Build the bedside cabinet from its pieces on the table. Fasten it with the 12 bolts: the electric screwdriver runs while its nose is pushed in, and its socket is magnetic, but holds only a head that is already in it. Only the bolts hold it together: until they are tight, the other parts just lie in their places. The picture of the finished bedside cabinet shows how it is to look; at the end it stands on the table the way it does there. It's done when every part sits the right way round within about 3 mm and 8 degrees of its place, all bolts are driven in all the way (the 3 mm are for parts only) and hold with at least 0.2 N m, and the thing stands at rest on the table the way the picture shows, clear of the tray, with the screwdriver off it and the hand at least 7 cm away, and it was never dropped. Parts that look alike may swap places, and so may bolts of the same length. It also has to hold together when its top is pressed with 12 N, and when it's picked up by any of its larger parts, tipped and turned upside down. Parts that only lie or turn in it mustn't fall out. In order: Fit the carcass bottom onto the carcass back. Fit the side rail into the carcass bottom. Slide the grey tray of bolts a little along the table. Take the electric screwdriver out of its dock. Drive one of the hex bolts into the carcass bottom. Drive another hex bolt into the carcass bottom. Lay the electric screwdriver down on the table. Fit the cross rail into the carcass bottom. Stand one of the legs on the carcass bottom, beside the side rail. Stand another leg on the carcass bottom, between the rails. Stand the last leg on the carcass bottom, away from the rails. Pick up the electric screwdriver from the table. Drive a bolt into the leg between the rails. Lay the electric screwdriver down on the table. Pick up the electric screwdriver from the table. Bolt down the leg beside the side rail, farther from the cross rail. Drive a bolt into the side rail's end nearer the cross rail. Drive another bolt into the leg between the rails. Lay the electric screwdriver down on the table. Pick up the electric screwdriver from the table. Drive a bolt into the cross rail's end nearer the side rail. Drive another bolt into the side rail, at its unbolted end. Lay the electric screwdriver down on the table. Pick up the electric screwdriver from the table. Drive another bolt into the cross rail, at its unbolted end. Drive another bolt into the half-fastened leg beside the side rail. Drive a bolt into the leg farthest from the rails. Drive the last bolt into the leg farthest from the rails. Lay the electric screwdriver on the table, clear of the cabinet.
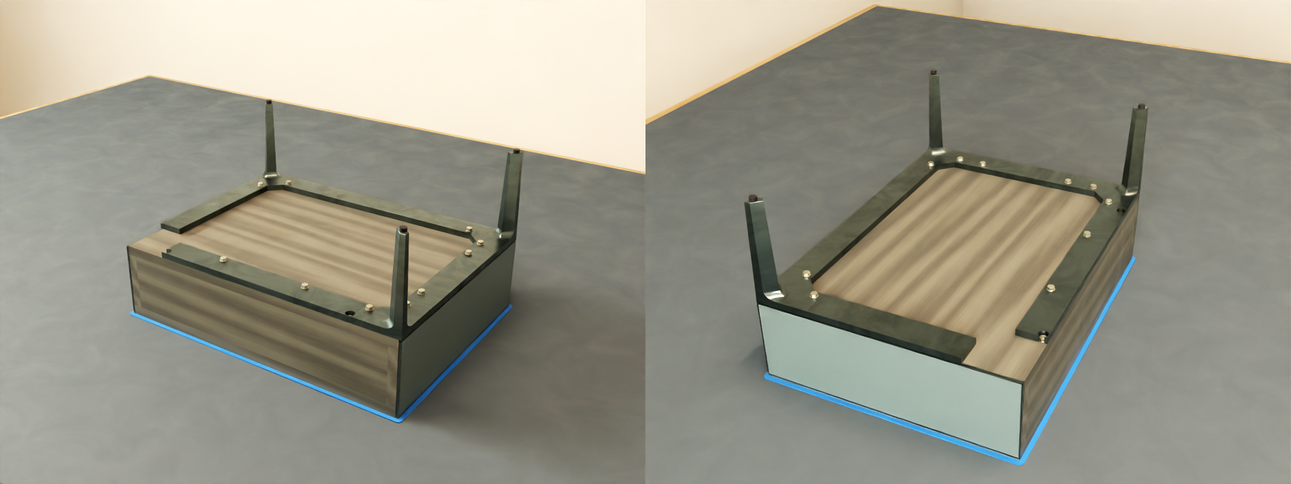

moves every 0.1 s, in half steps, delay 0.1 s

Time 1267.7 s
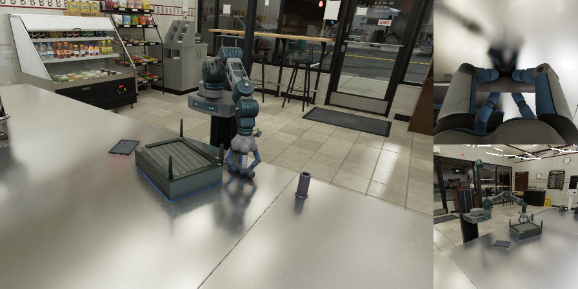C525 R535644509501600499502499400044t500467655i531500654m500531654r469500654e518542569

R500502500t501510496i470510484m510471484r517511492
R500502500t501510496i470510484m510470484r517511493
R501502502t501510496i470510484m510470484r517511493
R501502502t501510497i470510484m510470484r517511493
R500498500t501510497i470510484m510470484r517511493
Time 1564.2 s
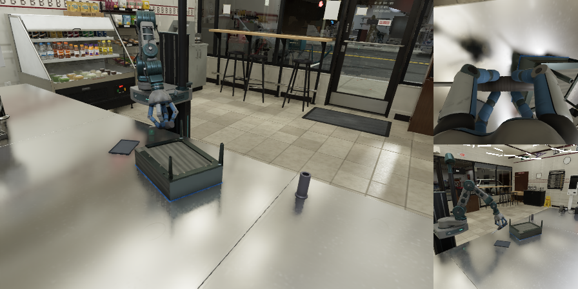C525 R444625569517596477496478403040t500470655i529500655m500529655r471500655e415513634

R482572522530496525500t501515494i468502482m506468481r530502483
R485562519523498520500t501515494i468502482m506468481r530502483
R493548513515498513500t501515494i468502482m506468481r530502483
R497536508510498506500t501515494i468502482m506468481r530502482
R499522503t501515494i468502482m506468481r530502482
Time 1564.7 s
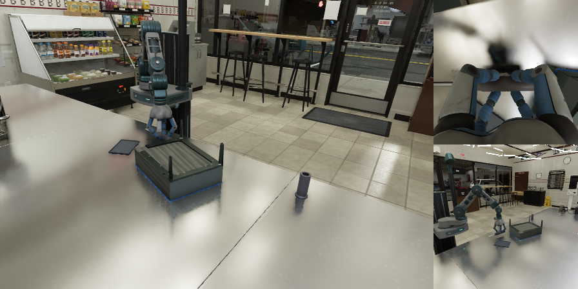C525 R441639574503600497501497400039t500470655i529500655m500529655r471500655e421521624

R499512503500500500500t501515494i468502482m506468481r530502482
Rt501515494i468502482m506468481r530502483
Rt501515494i468502482m506468481r530502482
Rt501515494i468502482m506468481r530502482
Rt501515494i468502482m506468481r530502482
Rt501515494i468502482m506468481r530502482
R500498500t501515494i468502482m506468481r530502482
Rt501515494i468502482m506468481r530502482
Rt501515494i468502482m506468481r530502482
Rt501515494i468502482m506468481r530502482
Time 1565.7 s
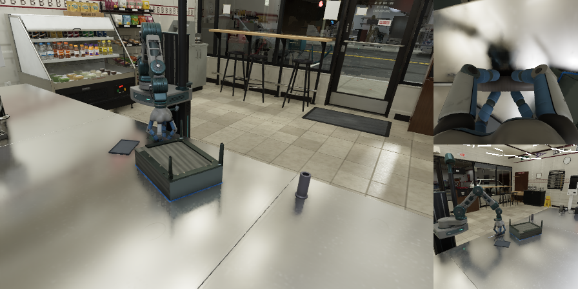C525 R441642574503600497501497400039t500470655i529500655m500529655r471500655e422524622

Rt501515494i468502482m506468481r530502482
R500500500t501515494i468502482m506468481r530502482
R500504500t501515494i468502482m506468481r530502482
R498504501t501515494i468502482m506468481r530502482
R498502501t501515494i468502482m506468481r530502482
R498502501t501515494i468502482m506468481r530502482
R499502498t501515494i468502482m506468481r530502482
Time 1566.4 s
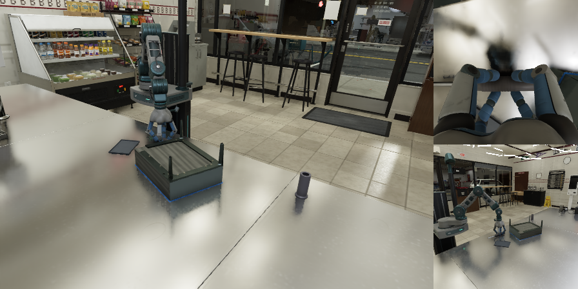C525 R441644574503600497501497400039t500470655i529500655m500529655r471500655e422524621

R499502498i468502482m506468481r530502482
R500504500i468502482m506468481r530502482
R500498500i468502482m506468481r530502482
Ri468502482m506467480r530502482
Ri468502482m506468481r530502482
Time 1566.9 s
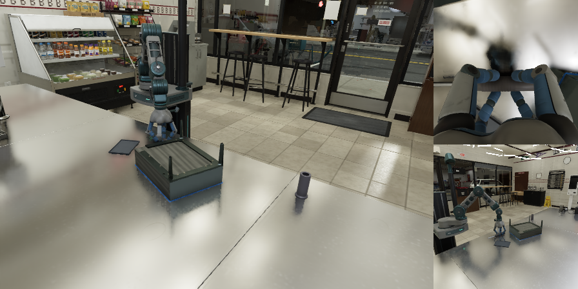C525 R441644574503600498501498400039t500470655i529500655m500529655r471500655e422525621

Ri468502482m506468481r530502482
Ri468502482m506468481r530502482
Ri468502482m506468481r530502482
Ri468502482m506468481r530502482
R498500501t500509497i480501491m503480491r519501491
R498500501498498501500t500502500i496500499m501496499r503500499
Rt500498500i502500500m500502500r498500500
Rt500496500i504500500m500503500r497500500
Rt500491500i508500500m500509500r492500500
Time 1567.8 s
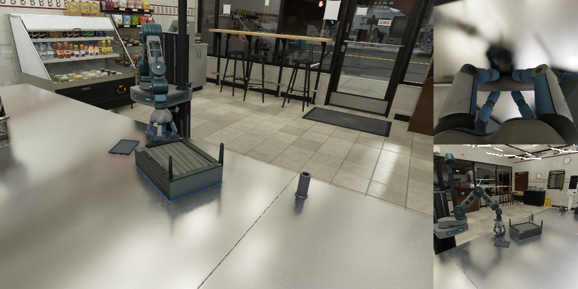C525 R441644574503600497502497400045t500468655i532500656m500532656r468500655e422524621

Rt500482501i518500501m500519500r482500501
Rt500482501i520500501m500519501r479500502
Rt500491501i512500501m500511501r488500502
Ri504500501r496500501
Ri499500501
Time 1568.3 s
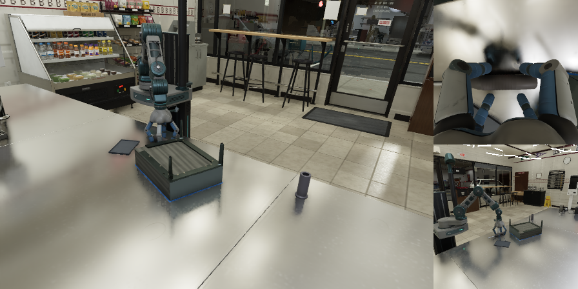C525 R441644574503600497502497400081t500450657i549500658m500550657r450500657e422524621

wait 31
R500498500
R500490500
R500478500
R501458502500498500500
R501440497498494501500t500491500i509500500m500509500r491500500
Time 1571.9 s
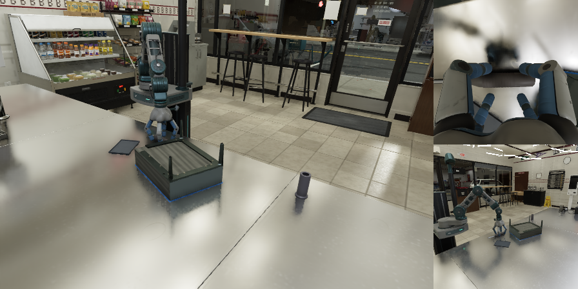C525 R441640574503600497502497400081t500450657i549500658m500550657r450500657e422523622

R497424490497486499500t500479500i521500500m500521500r479500500
R495414485495476498500t500469500i532500500m500531500r469500500
R496408478493466499500t500469501i532500501m500531501r469500501
R497408472491456500500
R497410466488450499500t500489500i515500499m500515499r485500499
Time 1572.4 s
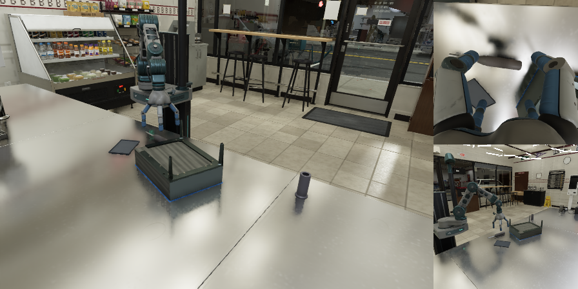C525 R440616569505600491528490404155t500412658i586500659m500586658r414500659e415514633

R492410462487448500500t500495499
R491410460485446501500
R493412459484446504500
R491414460484448504500
R494418465486452503500
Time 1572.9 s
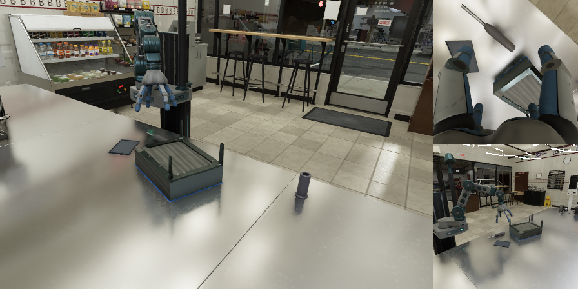C525 R438592559510598481570480431160t500407657i594500658m500594657r406500657e409511637

R498430470488460504500
R501446475490468503500
R500464482492480502500
R496478488496488502500
R500490496
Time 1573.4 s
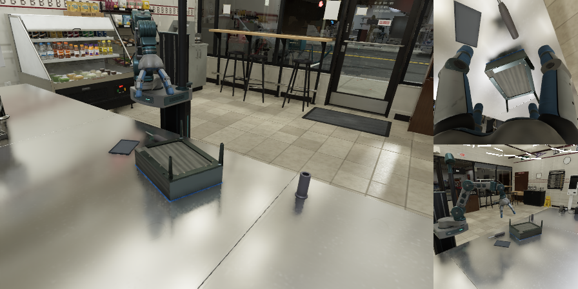C525 R438579553513596477586477454160t500407657i594500658m500594657r406500657e407511636

R501498497
hold
hold
hold
hold
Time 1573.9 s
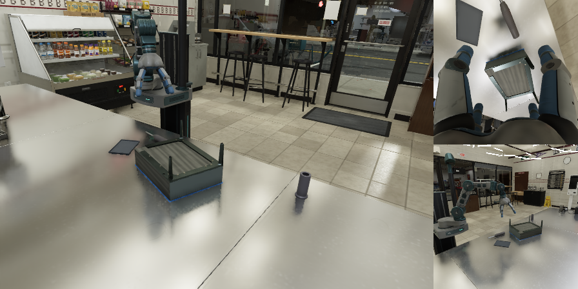C525 R438579552513596477586477454160t500407657i594500658m500594657r406500657e407512636

hold
hold
hold
hold
hold
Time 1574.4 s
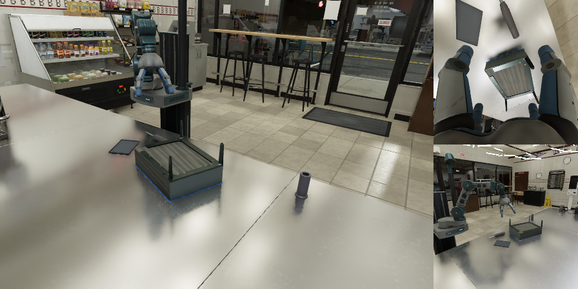C525 R438579552513596477586477454160t500407657i594500658m500594657r406500657e407512636

done
